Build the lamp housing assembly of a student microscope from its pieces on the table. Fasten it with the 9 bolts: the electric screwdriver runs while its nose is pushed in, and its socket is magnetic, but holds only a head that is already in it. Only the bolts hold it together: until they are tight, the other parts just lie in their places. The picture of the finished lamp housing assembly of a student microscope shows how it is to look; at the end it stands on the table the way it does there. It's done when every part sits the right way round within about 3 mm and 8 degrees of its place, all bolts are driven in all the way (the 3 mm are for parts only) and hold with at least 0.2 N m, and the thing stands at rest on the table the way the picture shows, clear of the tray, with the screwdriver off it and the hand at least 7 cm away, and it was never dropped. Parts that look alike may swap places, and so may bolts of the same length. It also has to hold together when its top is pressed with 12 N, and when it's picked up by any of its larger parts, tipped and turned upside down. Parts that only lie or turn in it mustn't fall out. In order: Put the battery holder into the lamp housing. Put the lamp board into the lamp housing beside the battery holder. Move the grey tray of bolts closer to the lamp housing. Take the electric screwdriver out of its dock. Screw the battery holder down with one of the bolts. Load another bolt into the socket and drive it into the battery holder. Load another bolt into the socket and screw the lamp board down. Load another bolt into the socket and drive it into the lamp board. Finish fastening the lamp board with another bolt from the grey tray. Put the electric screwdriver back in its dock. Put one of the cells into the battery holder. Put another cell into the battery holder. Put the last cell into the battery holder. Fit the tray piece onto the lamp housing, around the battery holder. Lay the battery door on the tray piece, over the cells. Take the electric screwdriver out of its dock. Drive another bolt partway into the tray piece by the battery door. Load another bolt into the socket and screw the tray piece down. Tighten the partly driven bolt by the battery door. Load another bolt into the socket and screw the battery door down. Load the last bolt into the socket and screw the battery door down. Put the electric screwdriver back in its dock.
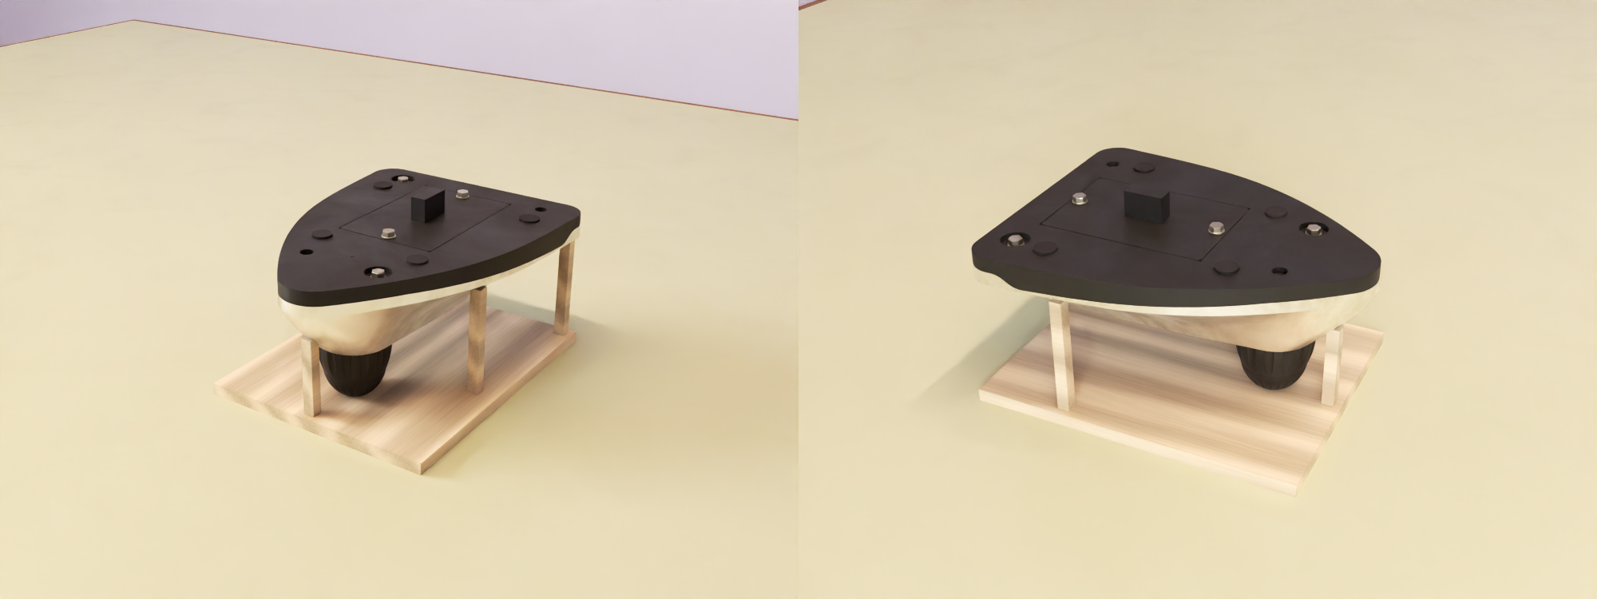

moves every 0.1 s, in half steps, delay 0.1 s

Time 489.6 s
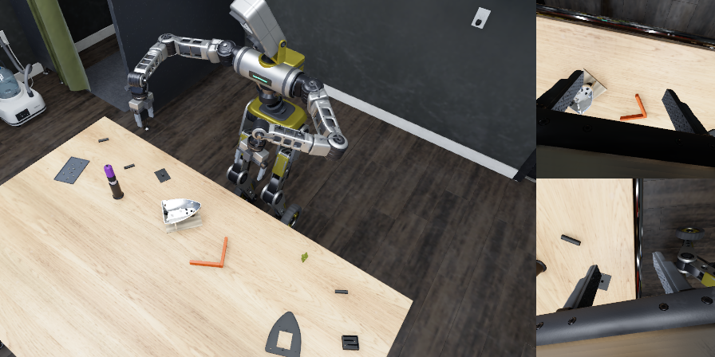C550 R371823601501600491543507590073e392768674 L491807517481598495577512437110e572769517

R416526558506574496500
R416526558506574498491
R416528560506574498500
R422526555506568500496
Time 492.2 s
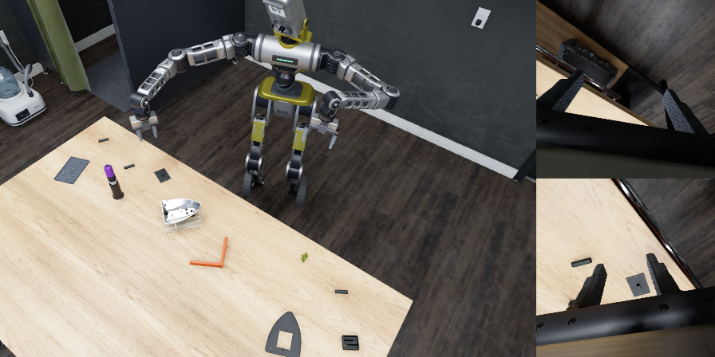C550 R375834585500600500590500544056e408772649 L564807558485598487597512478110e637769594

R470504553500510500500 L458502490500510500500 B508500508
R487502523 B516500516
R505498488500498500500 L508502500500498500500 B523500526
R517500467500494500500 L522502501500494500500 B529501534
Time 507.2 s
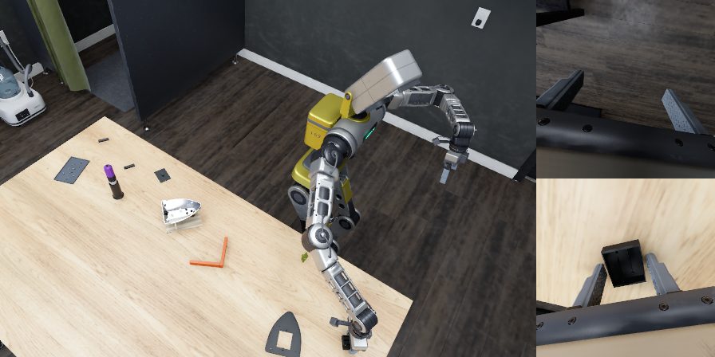C550 R587863367500600501501499600056e550781423 L697808520505598481565511576110e698770600

hold
R500500500500500500497
hold
R500500500500500500497
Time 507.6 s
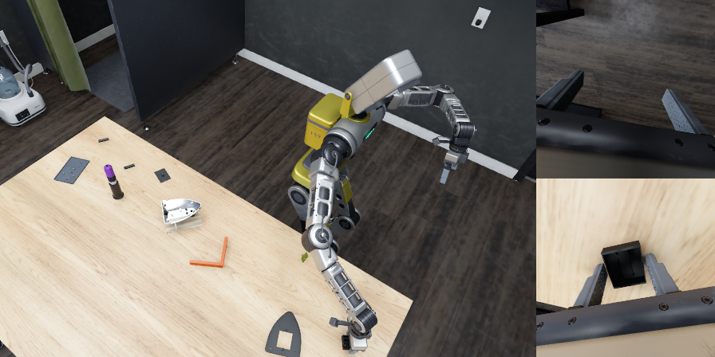C550 R587863367500600501501499600055e550781423 L697808520505598481565511576110e698770600

hold
R500500500500500500497
hold
R500500500500500500497
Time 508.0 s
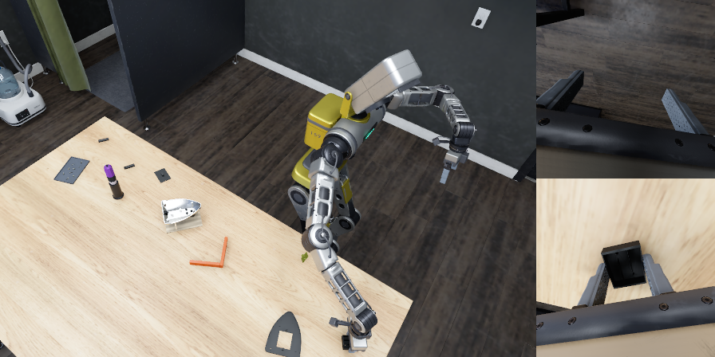C550 R587863367500600501501499600047e550781423 L697808520505598481565511576110e698770600

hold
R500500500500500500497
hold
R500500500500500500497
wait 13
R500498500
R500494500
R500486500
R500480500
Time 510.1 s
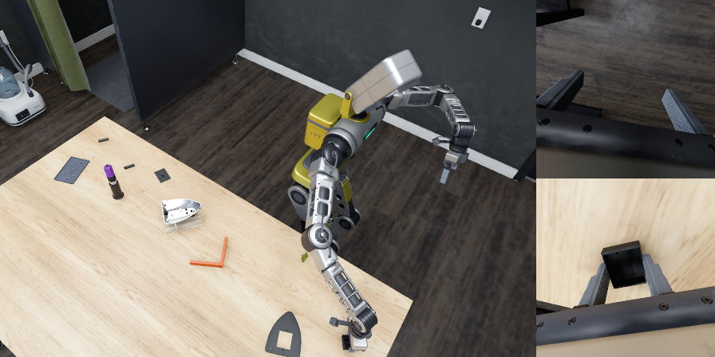C550 R587862367500600501501499600046e550781423 L697808520505598481565511576110e698770600

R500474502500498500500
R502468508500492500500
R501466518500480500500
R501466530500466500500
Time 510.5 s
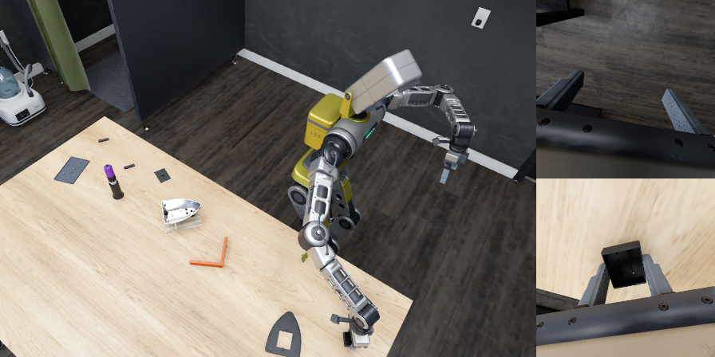C550 R587856369500600500496500600046e546778423 L697808520505598481565511576110e698770600

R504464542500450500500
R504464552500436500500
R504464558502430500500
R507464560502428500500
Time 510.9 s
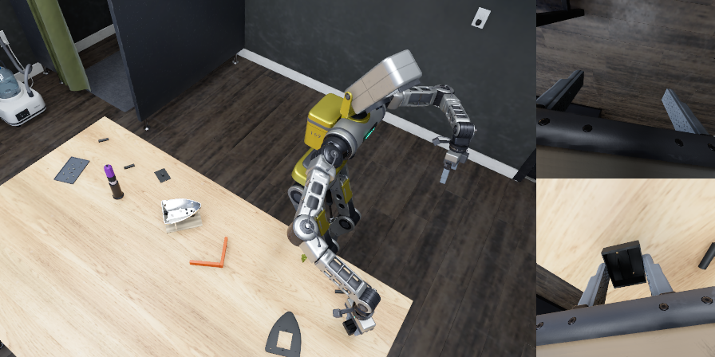C550 R587848379500600500456500590047e537773424 L697808520505598481565511576110e698770600

R507464562502426500500
R507464562502426500500
R506466556500432500500
R504472550500442500500
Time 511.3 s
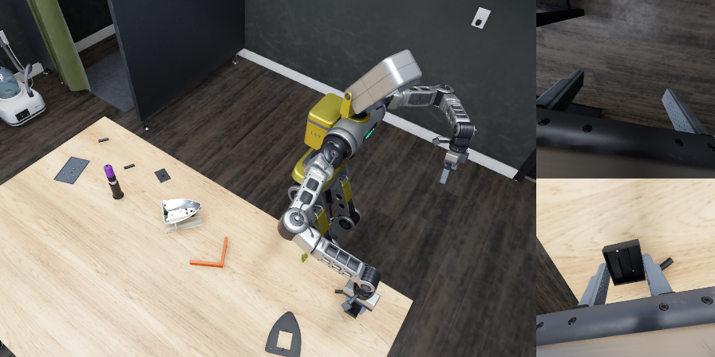C550 R588841391500600500418500558046e529768427 L697808520505598481565511576110e698770600

R504480538502456500500
R503486524502472502500
R502492512502484502500
hold
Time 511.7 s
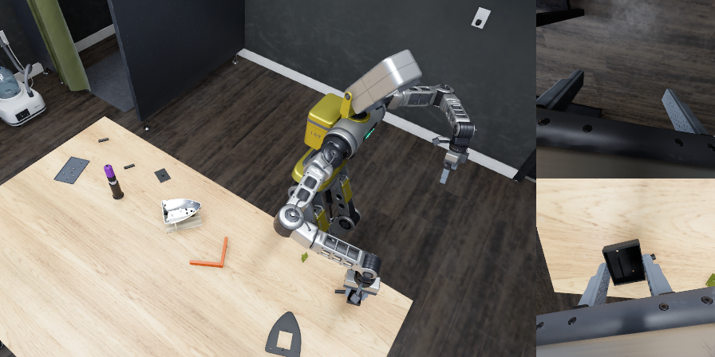C550 R589836399499600500403499525046e526765429 L697808520505598481565511576110e698770600

hold
hold
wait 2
L500500498 B497500497
R490500500500502500500 L498500492500502500500 B490500488
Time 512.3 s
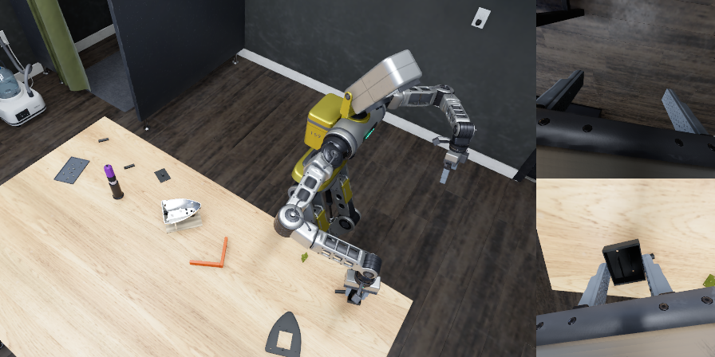C550 R589836400499600500403499524046e526765429 L697808520505598481565511576110e698770600

R472500501500506498500 L493498480500506500500 B480500476
R454500500500508498500 L487498469500508500500 B469501463
R444500502500510500500 L482498463500510498500 B459502452
R446498504500510500500 L482498463500510498500 B451503442
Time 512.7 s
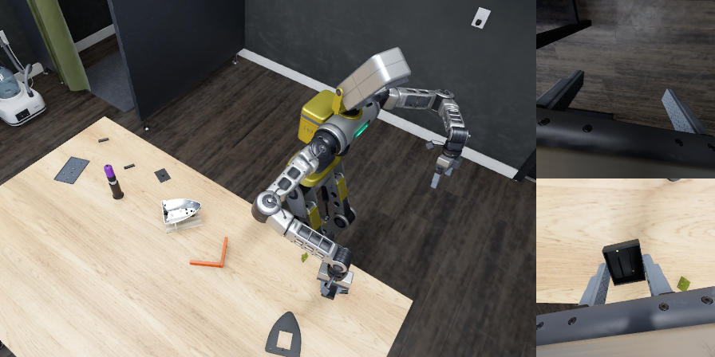C550 R567836405500600501406499534046e507763440 L687808512502598481572512568110e696770593

R450498506500510500500 L483498467500508500500 B445503435
R458500508500508500500 L481498471498508500500 B441504430
R468500507500506500500 L483500479498506500500 B438504427
R480498507 L489500486500504500500 B437504426
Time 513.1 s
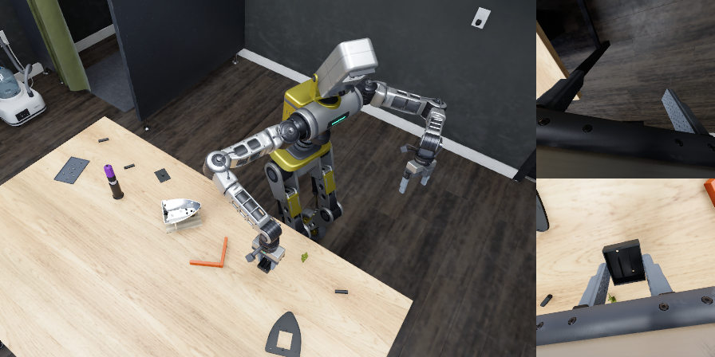C550 R505836433500600501420499560046e465759479 L651808501497598480589512544110e683770577

R488498506498502500500e492502510 L496500494 B439504427
R500500502 L500500500 B443504431
R512498496500498500500 L508500506 B448504437
R522500489502496502500 L516500511500496500500 B454503445
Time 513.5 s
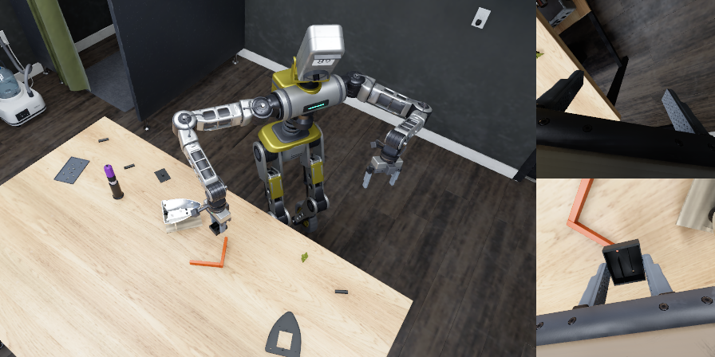C550 R460836472500600500436500577046e432758528 L618807504493598482597511522110e666770570

R527500483502494502500 L523502515500494500500 B462502455
R533500477500492500500 L527502517500492500500 B472501466
R539500470500492500500 L531502519500492502500 B482500478
R545500466500490500500 L537502522500490502500 B493500490
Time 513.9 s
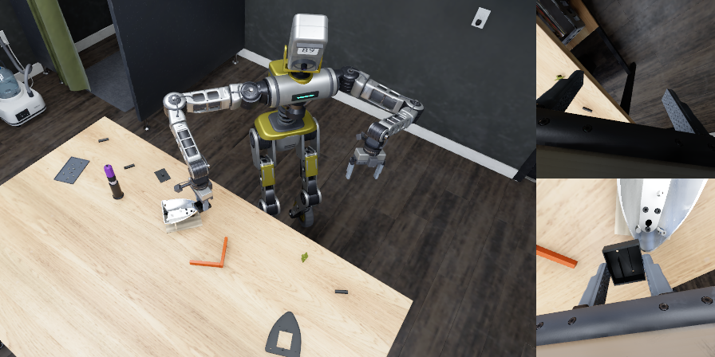C550 R446836494500600500442500582046e419761556 L606807513492598482598511514110e658770574

R539500468500490500500 L533502521500490500500 B504500491
R519500483 B514499479
R488502508500504500500 L490502490502504500500 B523499462
R463504530500510500500 L467500477502510500500 B531498448
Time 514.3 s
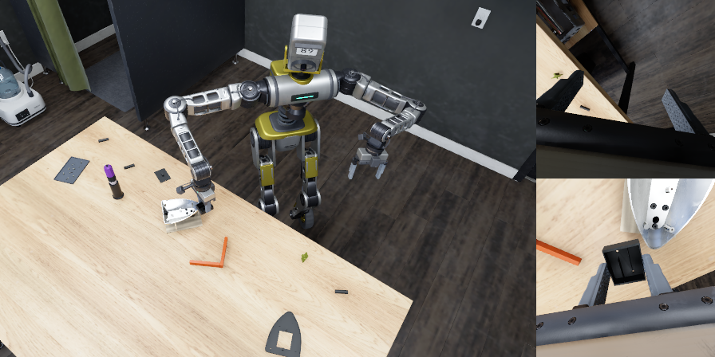C550 R447835491500600500443500582046e419764554 L607808510491598482598512514110e661770574

R460502538500510500500 L463500476500512500500 B537498439
R467500535500510500500 L469500479500510500500e479494473 B540498434
R481500527 L477500487500506500500 B540498433
R493500514 L488500497 B537497438
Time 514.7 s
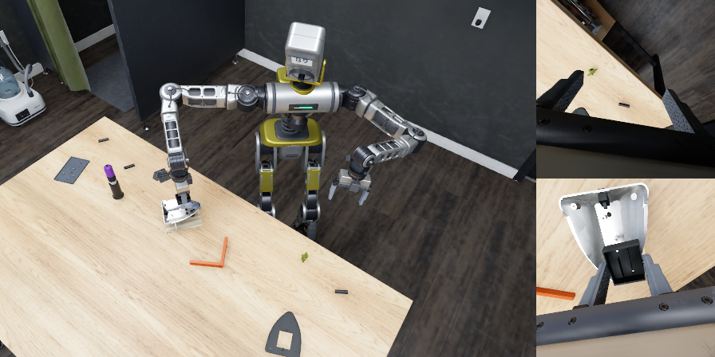C550 R423836503499600500467500594046e413760570 L582808479486598486598512487110e650770531

R500500498 L502500502 B532498447
R509500482502496500500 L516498507498496500500 B525499459
R520498463500492500500 L532498511498492500500 B515500474
R528498449500490500500 L545500512500488500500
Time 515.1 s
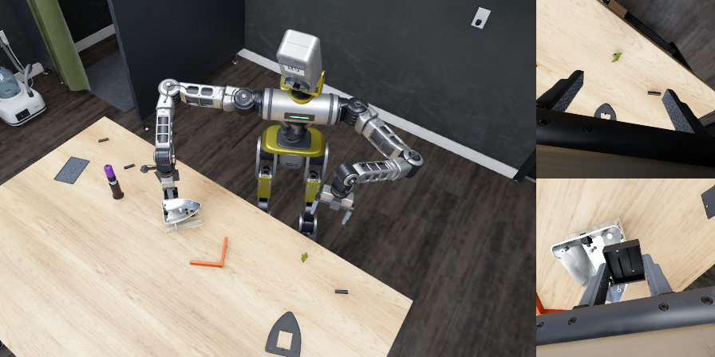C550 R412836507500600501479499598046e411760576 L566808462485598487596511474110e639770499

R530498447500488500500 L549500514500488500500
R524498457500490500500 L541498512500490500500
R515500473500494500500 L522500505500494500500
hold
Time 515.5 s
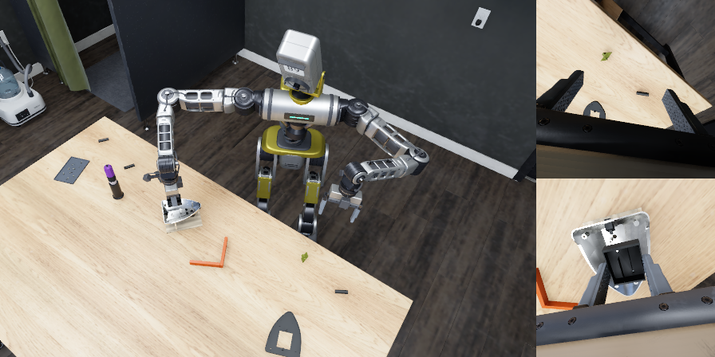C550 R417835497500600501472499596046e411764568 L575807464486598486598512481110e645770503

L500500500
R500500500498500500500
R502500498 L502500500
hold
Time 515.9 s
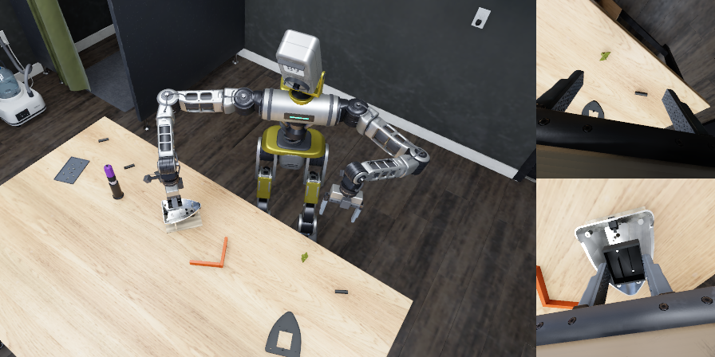C550 R417836497500600500472500596046e411765567 L575808464486598486598511482110e646770503

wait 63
R500502500
R500508498
R498516496
R498522496
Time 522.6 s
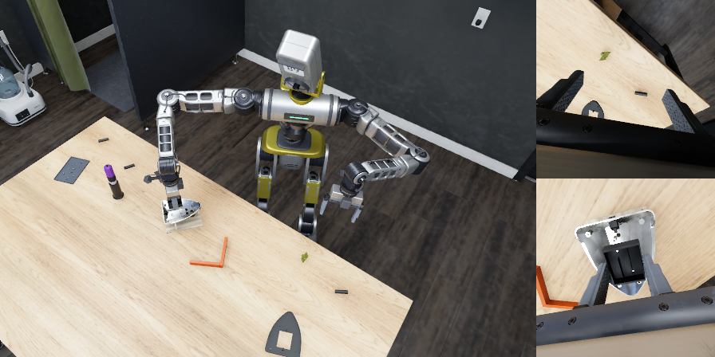C550 R418836496500600500472500596046e411765566 L575808464486598486598511482110e646770503

R498526494
R498524494
R500520496500498500500
R500512498
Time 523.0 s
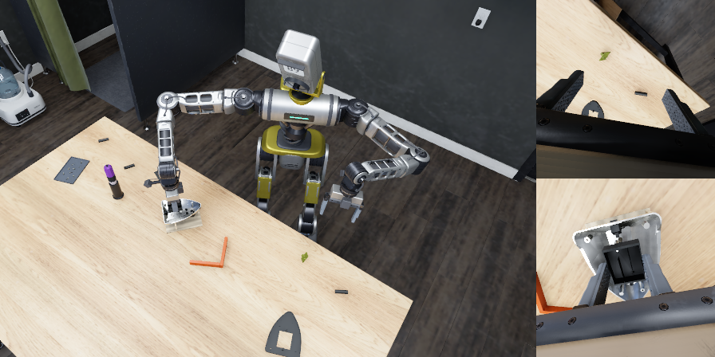C550 R417842495500600500472500596046e411767564 L575808464486598486598511482110e646770503

hold
hold
hold
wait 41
R502504498
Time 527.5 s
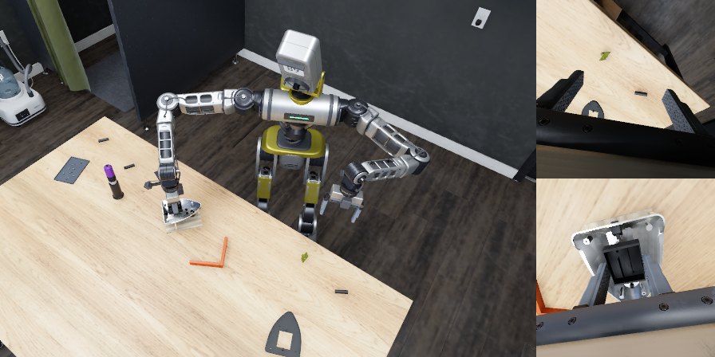C550 R417843495500600500471500596046e411767564 L575808464486598486598511482110e646770503

R504506498
R504508498500502502500
R502510498
R500512498
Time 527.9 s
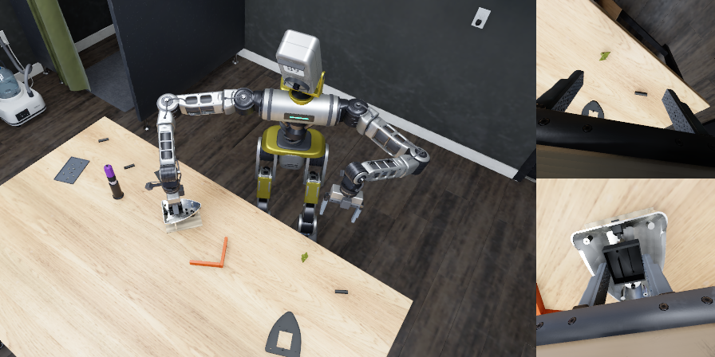C550 R418844495500600500472500596046e411768563 L575808464486598486598511482110e646770503

R500510498
R502506500
hold
R500500500
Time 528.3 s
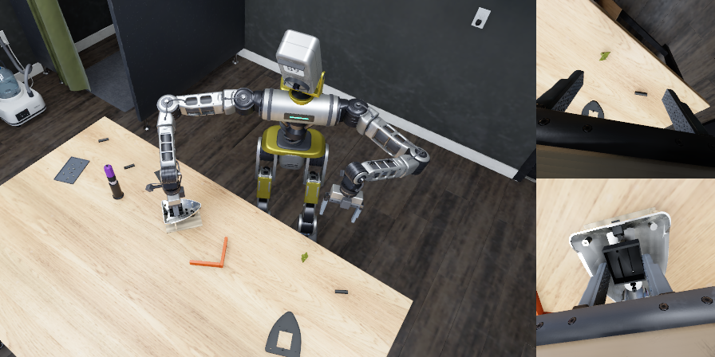C550 R418846494499600500472500596046e411768562 L575808464486598486598511482110e646770503

hold
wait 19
R500502500
R500504500502500502500
R500506502
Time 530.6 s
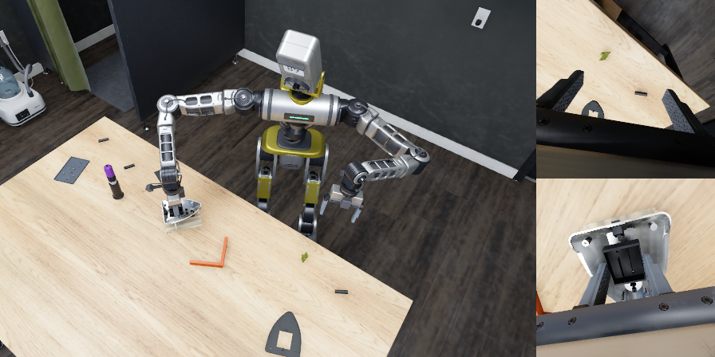C550 R418847494499600500472500596046e411768562 L575808464486598486598511482110e646770503

R500504500
R500504500
R500502500
hold
hold
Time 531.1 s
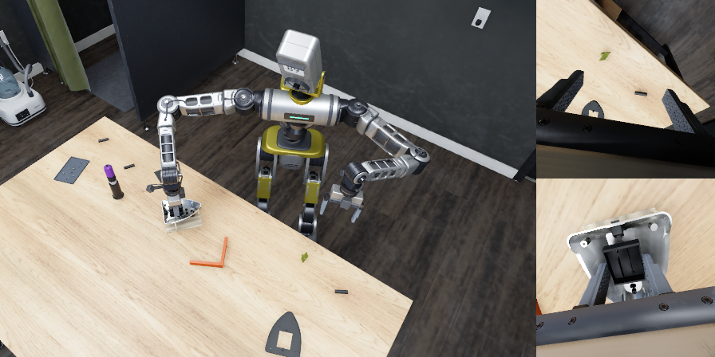C550 R418847494498600501472499596046e411769562 L575808464486598486598511482110e646770503

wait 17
R500502500502500500507
hold
hold
hold
hold
hold
hold
hold
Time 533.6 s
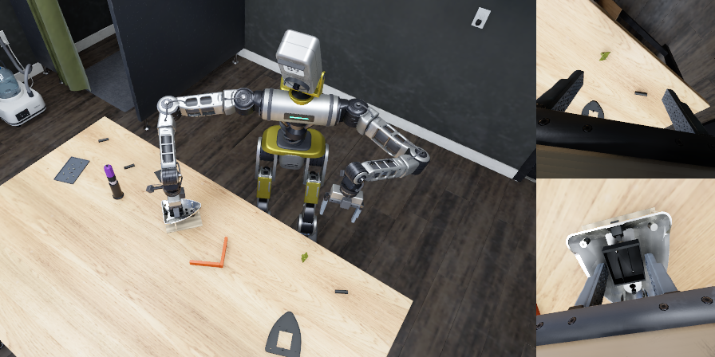C550 R418848494498600502472498596053e411769561 L575808464486598486598511482110e646770503

R500498500
R500494500
R500484500
R500472500
R500466500
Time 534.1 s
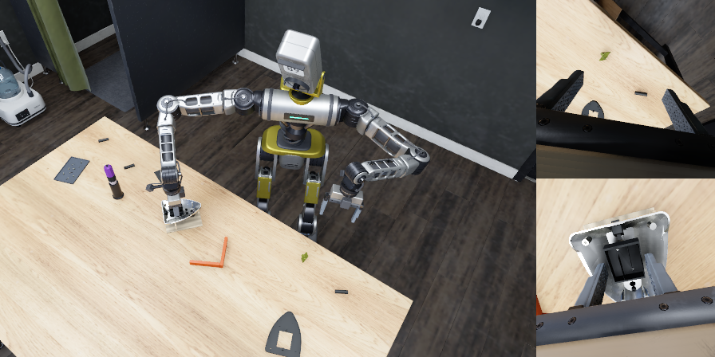C550 R418846494498600502472498596053e411769562 L575808464486598486598511482110e646770503

R500470500
R500482500
R500494500
hold
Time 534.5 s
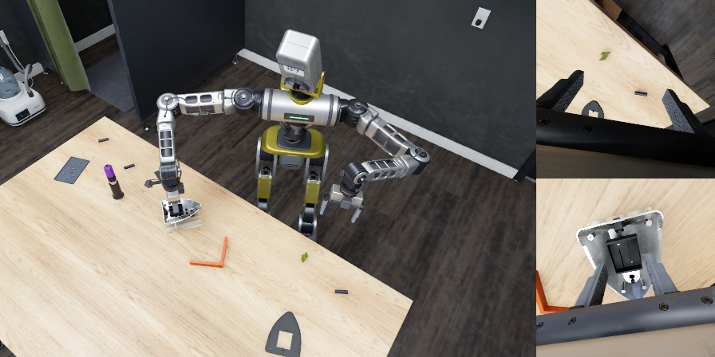C550 R418840494498600501472498596053e411767563 L575808464486598486598511482110e646770503

hold
hold
R500500500
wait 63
L498504498500496500496
L492512496500490498500
L482528493500480494491
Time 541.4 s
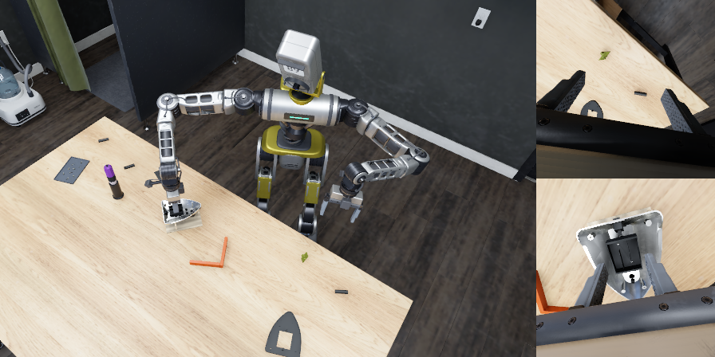C550 R418840494498600502472498596053e411767563 L575808463486598485598511484106e646770503

L474544489498468490500
L463558484496458488488
L455570480495448486500
L453576478491442486487
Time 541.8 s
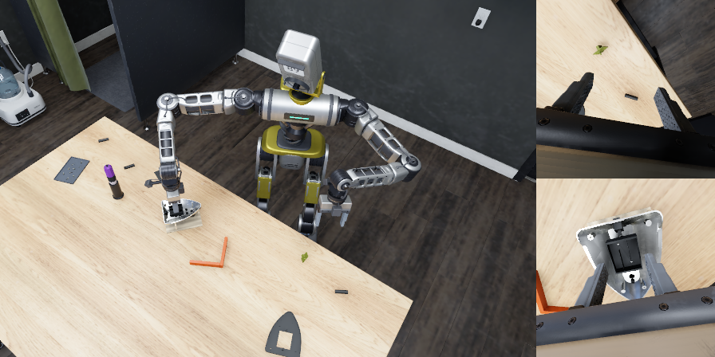C550 R418840494498600502472498596053e411767563 L570817461496598482600505506085e638774497

L453576478487442487500
L451576480485444487488
L451576480483444487500
L455570482484446489491e411534490
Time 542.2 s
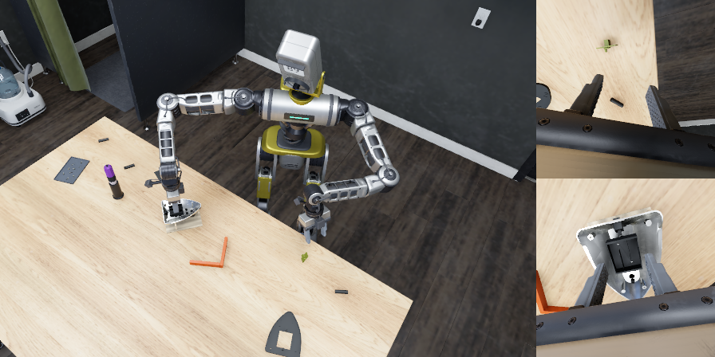C550 R418840494498600502472498596053e411767563 L558836456519596477585496552060e619782490

L461562484484454491500
L469548485486466495496
L480532491490478496500
L490516494492488498500
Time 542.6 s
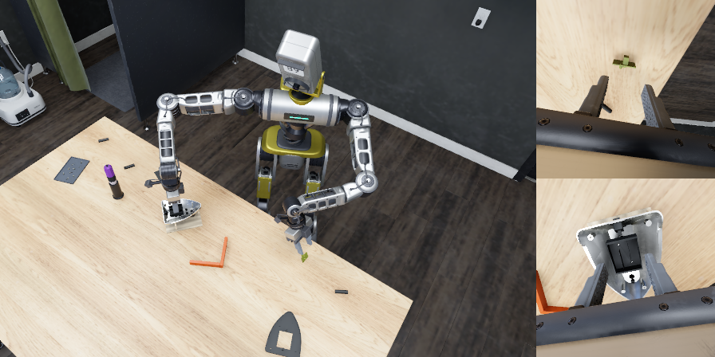C550 R418840494498600502472498596053e411767563 L550849452532591475564498577047e601789489

L496506498
hold
hold
hold
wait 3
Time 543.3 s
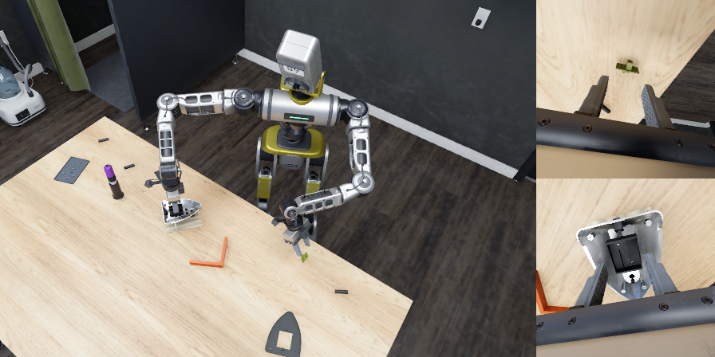C550 R418840494498600502472498596053e411767563 L549850452534590474562500579047e598791489

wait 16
L502506500
L504512496
L510526492
L514540489
L516544489
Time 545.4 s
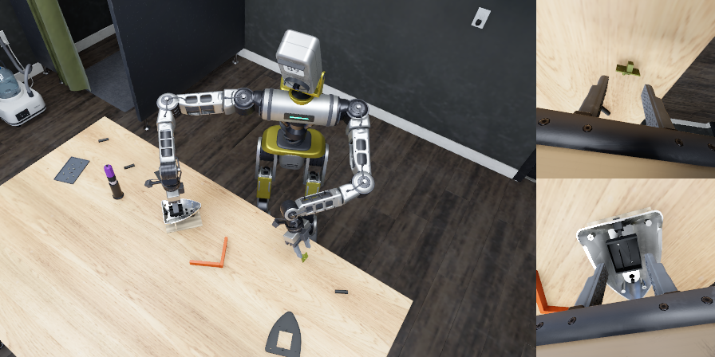C550 R418840494498600502472498596053e411767563 L550853451534590474562500579047e598792490

L514540489
L510528492
L504516496500500500500
L502508498
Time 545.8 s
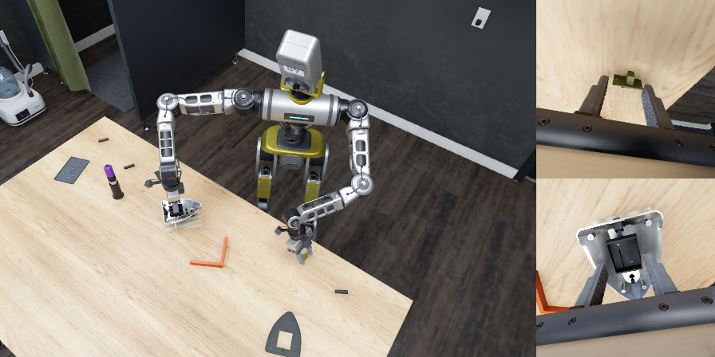C550 R418840494498600502472498596053e411767563 L553861449534590474562500579047e598795491

L502504500
L502502500
hold
L500500500500500500497
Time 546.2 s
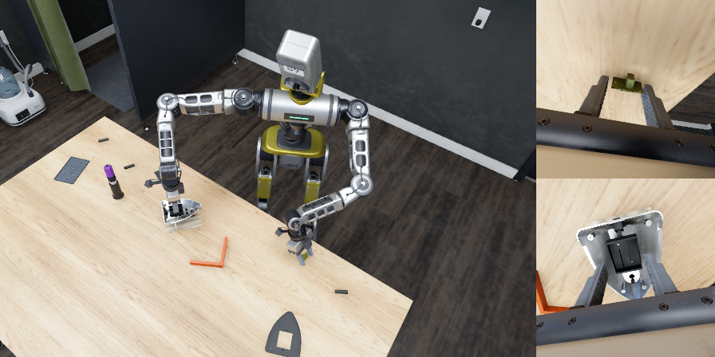C550 R418840494498600502472498596053e411767563 L553863448534590474562500579047e598796492

Le498492496
L500500500500500500497
hold
L500500500500500500497
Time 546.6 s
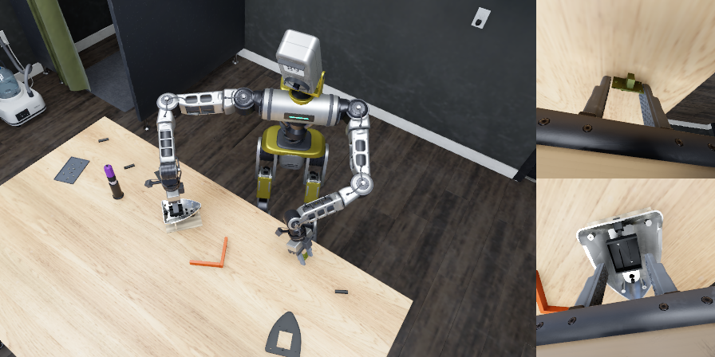C550 R418840494498600502472498596053e411767563 L553863448534590474562500579041e598795491

hold
L500500500500500500497
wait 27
R502500500
R512498494496502494500 L500496500
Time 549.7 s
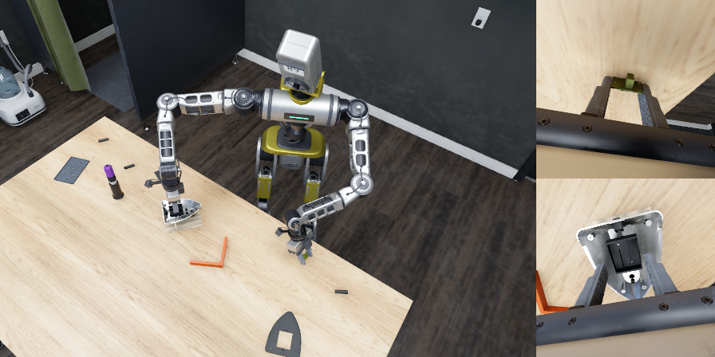C550 R418840494498600502472498596053e411767563 L553863448534590474562500579038e598795491

R527494487492504488496 L500490500
R549490476487510481500 L500482500
R571486465483514471497 L498476500
R588482454476516463500 L488468501500500504500
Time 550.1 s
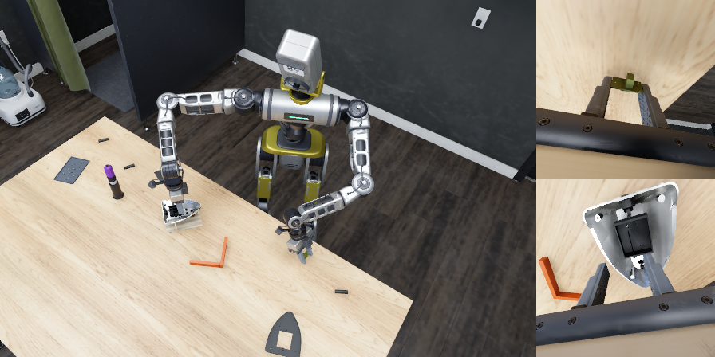C550 R426838490510599494478508597046e411767563 L553860448534590474562500579038e599794491

R600480450474518457497 L474464501501500512500
R604478448476518453500 L454462502503498522500
R604476448478518453497 L432462505503498532500
R604474448480518453500 L412462506504500540500
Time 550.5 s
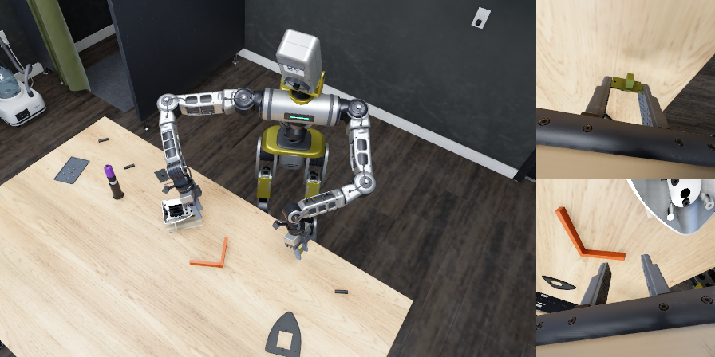C550 R448834480539588474497530595040e411768563 L546852449523594475561506579038e599792490

R604474450480516451497 L400462508504500546500e488498499
R602474450480514449500 L394460508506498550500
R598472452482514449497 L394456506508498550500
R590472456484512455500e511530470 L396458508508498548500
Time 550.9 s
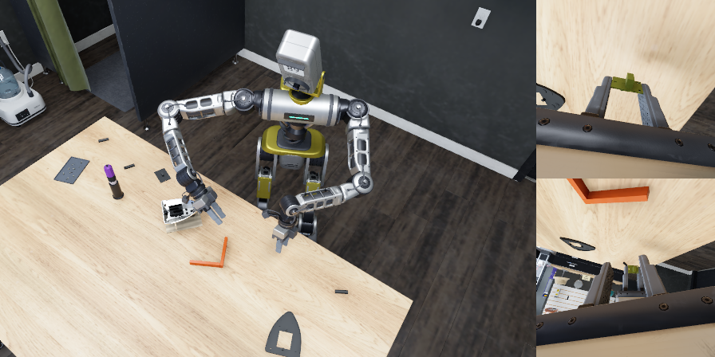C550 R471828469564564457522539589034e412772559 L523843450488597479554524580038e597792490

R578476461486508461497 L398458508508498548500
R555484472491506470500 L408458508510500544500
R533492483495504482497 L420464505510500538500
R516496491496502492500 L442472504505500528500
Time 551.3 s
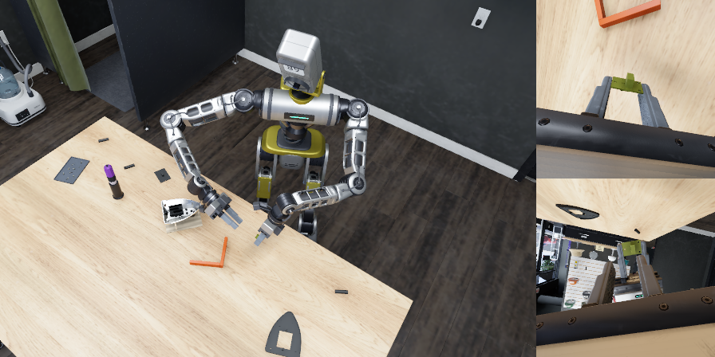C550 R485823462574543449536538585031e415779553 L504834452460590484545534583038e591794491

R506498498498500496497 L466484505503500516500
L484494503502500508500e500500498
R500500500500500500497
hold
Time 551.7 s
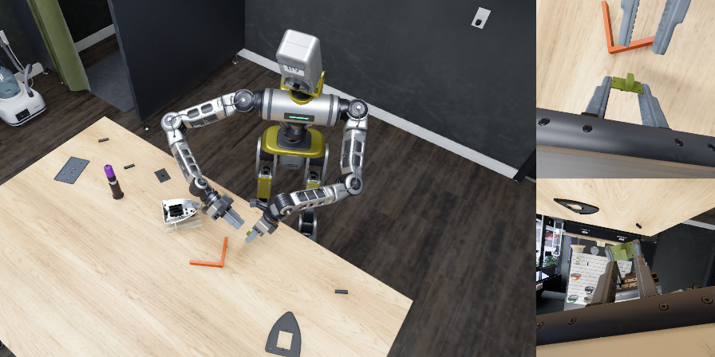C550 R487823461576539448539538584022e415782552 L495830452447584487539538584038e588795492

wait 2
L500500500
hold
R500500502500500500503
hold
R500500500500500500496
